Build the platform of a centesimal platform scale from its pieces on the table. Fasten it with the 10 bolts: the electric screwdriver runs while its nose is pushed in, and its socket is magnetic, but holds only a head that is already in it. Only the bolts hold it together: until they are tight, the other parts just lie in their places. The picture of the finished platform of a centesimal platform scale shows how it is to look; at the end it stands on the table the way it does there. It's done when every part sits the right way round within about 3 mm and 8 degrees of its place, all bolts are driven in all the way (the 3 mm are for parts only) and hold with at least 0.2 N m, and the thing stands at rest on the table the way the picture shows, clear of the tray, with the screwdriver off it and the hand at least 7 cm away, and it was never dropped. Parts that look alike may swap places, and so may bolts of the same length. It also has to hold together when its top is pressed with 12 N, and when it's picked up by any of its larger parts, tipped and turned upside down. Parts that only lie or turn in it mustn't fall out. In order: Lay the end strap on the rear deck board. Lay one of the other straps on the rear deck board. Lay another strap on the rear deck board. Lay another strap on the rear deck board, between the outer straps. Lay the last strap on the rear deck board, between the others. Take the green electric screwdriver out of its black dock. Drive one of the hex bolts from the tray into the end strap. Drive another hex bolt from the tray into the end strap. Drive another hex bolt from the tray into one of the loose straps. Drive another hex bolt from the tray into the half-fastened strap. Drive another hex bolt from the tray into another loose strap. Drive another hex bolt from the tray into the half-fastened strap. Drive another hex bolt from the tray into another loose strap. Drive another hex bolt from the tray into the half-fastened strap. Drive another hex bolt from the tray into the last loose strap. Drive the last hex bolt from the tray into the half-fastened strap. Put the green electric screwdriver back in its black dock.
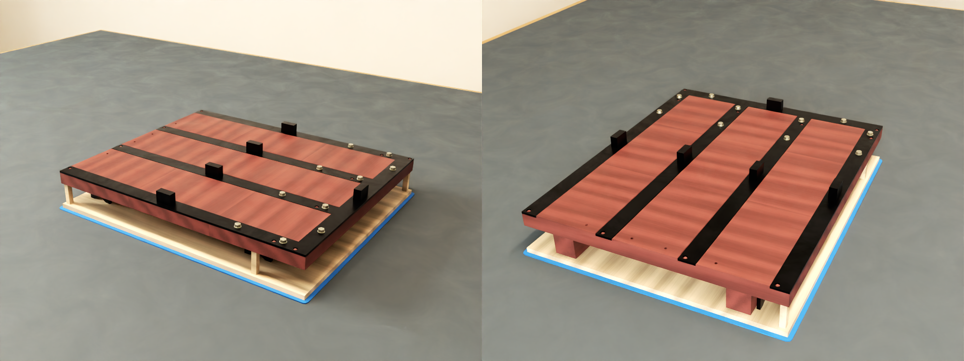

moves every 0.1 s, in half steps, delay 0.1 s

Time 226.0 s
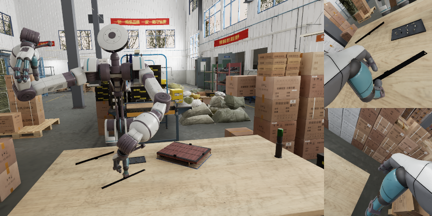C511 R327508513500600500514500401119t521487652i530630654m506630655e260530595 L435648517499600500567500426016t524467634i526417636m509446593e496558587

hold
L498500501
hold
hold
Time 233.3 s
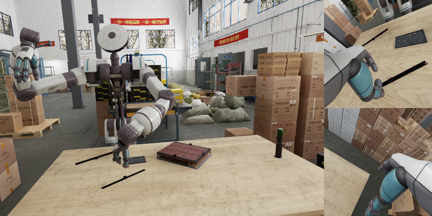C511 R327508513500600499514499401119t521487652i530630654m506630655e260530595 L435636520498600503569504428013t524465634i526419636m509446593e502553588

L505558517510492506500t501493497i501507497m500501496
L501556504t500492497i501508497
L499544502t501493498m500500496
L499522502t500495499i500504499m500500496
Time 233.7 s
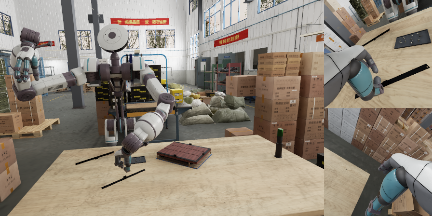C511 R327508513500600500514500401119t521487652i530630654m506630655e260530595 L436646523493599509572511432001t525458630i527426632m509447589e502560591

L501510502t499505503i499495503m500500503
Lm500499506
hold
L500500500
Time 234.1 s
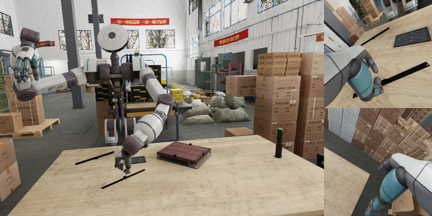C511 R327508513500600500514499401119t521487652i530630654m506630655e260530595 L436648524494599509573511432006t524461633i526423635m509446592e501561591

hold
hold
hold
L500500500501500502500
hold
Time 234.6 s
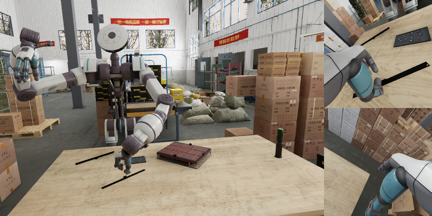C511 R327508513500600500514500401119t521487652i530630654m506630655e260530595 L436648524494599509572510432008t524462633i526422635m509445593e501561591

hold
hold
hold
hold
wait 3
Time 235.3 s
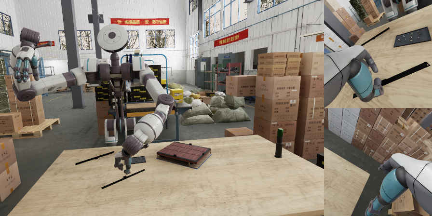C511 R327508513500600500514500401119t521487652i530630654m506630655e260530595 L436648523493599509572511432008t524462633i526422635m509445593e501561591

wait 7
L500502500
L502512499500498500500e497498497
L501524498
L501530498
L500530500
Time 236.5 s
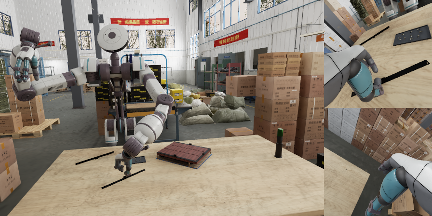C511 R327508513500600500514500401119t521487652i530630654m506630655e260530595 L436651523493599509573511433008t524462633i526422635m509445593e500561591

L502526499
L502522499498498499500
L500522500
L498518501
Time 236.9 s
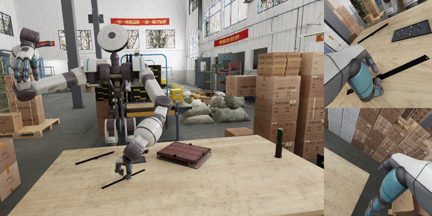C511 R327508513500600500514500401119t521487652i530630654m506630655e260530595 L436657523493599508574511433008t524462633i526422635m509445593e497564591

L498510499
hold
hold
Lt500497500i500501500
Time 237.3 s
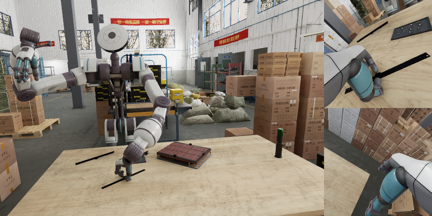C511 R327508513500600500514500401119t521487652i530630654m506630655e260530595 L436658523493599508574511433008t524462633i526422635m509445593e495565591

Lt500494500i500505500
hold
Li500505500
Lt500497500i500505500
Li500505500
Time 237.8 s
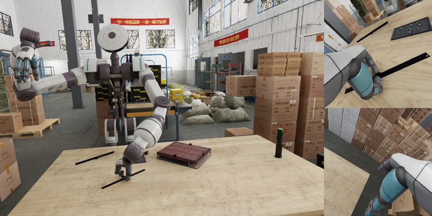C511 R327508513500600500514500401119t521487652i530630654m506630655e260530595 L436658523493599508574510433000t524457633i527427635m509445593e495565591

Lt500497500i500505500
Lt500501500i500501500
Lt501498498i501503498m500500498
Lt501494496i501506496m500501496
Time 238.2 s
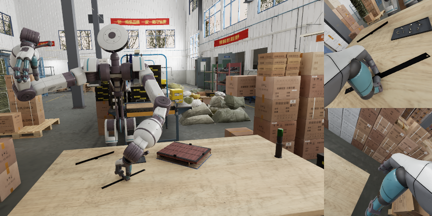C511 R327508513500600500514500401119t521487652i530630654m506630655e260530595 L436658523493599508574510433000t524456634i527430636m509445593e495565591

Lt502492495i502508495
Lt501492496i501507496m500500496
Lt501492497i501507497m500500496
Lm500500496
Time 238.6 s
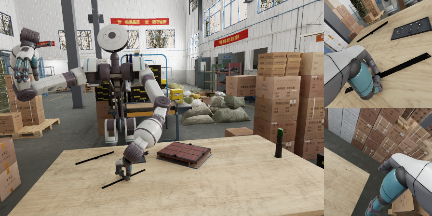C511 R327508513500600500514500401119t521487652i530630654m506630655e260530595 L436659523493599508574510433000t524455632i527431635m509446588e495565591

Lm500500496
Li501508496m500500496
Lm500500496
Lm500500496
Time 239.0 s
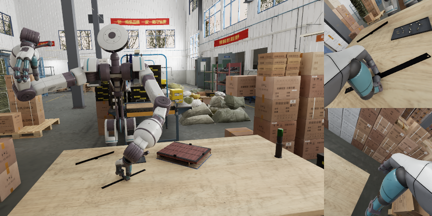C511 R327508513500600500514500401119t521487652i530630654m506630655e260530595 L436659523493599508574510433000t524454633i527431635m509446583e495565591

Lt501492496
Lm500499498
L502490501
L503476503m500499499
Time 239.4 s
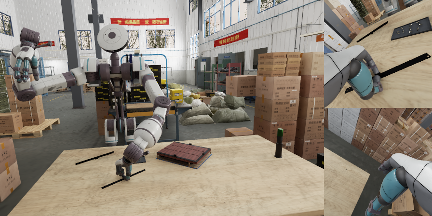C511 R327508513500600500514500401119t521487652i530630654m506630655e260530595 L436658523493599508574510433000t524454633i527431635m509445580e495565591

L515454509500496500500
L528440520500488500500e579476525
L550438534500474500500
L566442549498462499500
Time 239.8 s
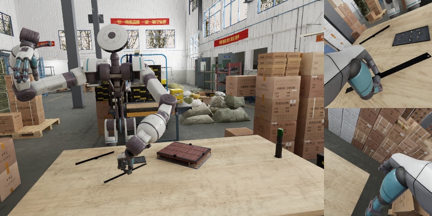C511 R327508513500600500514500401119t521487652i530630654m506630655e260530595 L440648526494600507578509438000t524454633i527431635m509444579e505562594

L579450558498454499500e641476597
L583456563498450499500
L588464566498450501500
L591468565498450501500e612464622
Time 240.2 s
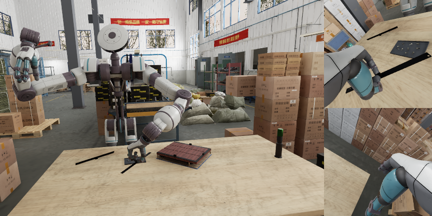C511 R327508513500600499514499401119t521487652i530630654m506630655e260530595 L456639538495600502594506466000t524454633i527431635m509444579e533556612

L593472564498448499500i502508496
L593478563497448497500
L591486565499450498500
L591490563499450498500e565446615
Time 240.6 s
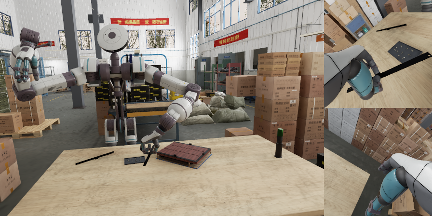C511 R327508513500600500514500401119t521487652i530630654m506630655e260530595 L476633551497600499600503503000t524454633i528432635m509444579e555548638

L591492563499450496500
L593492563499450496500
L589492566499448496500
L588494566501448496500
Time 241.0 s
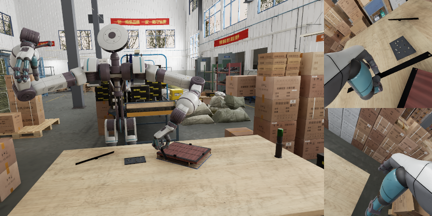C511 R327508513500600500514500401119t521487652i530630654m506630655e260530595 L495632564501600498592500539000t524454633i528432635m509444579e567536662

L589500566501448496500
L593506563501448496500
L588514560503448495500t502492497
L578522554503448495500
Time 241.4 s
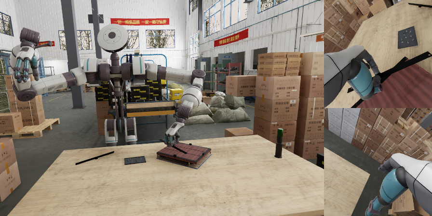C511 R327508513500600500514499401119t521487652i530630654m506630655e260530595 L512632576504600499573497568000t524454633i528432635m509444579e572522682

L561532544501458496500
L543538530501472498500
L525536516501484498500
L510528506
